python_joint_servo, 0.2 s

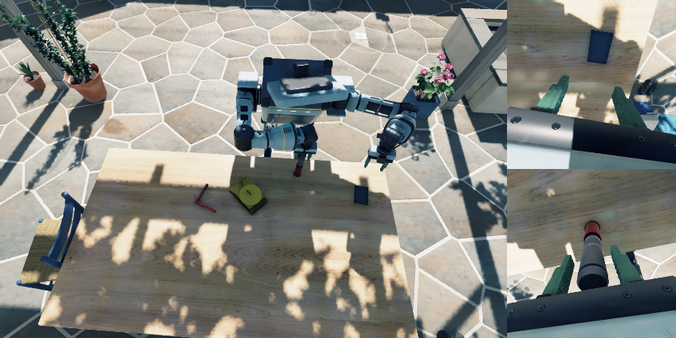R joints 127 3 -90 107 -82 87 -75, 350 67 948, -1 0 -100, 0 -100 0, 56. L joints 125 76 -74 115 96 -103 26, 440 401 1039, 14 0 -99, 23 97 3, 66. Torso joints 386. Base. Camera 1157 -151 2187, -50 -3 -86, -6 100 0
right.servo_j([2.212, 0.050, -1.577, 1.875, -1.435, 1.527, -1.317])
right.gripper.move(0.056)
left.servo_j([2.181, 1.327, -1.292, 2.004, 1.674, -1.802, 0.462])
left.gripper.move(0.066)
torso.move(0.386)
base.move(0.000, 0.000, 0.000)

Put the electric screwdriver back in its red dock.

right.servo_j([2.213, 0.052, -1.575, 1.874, -1.434, 1.528, -1.320])
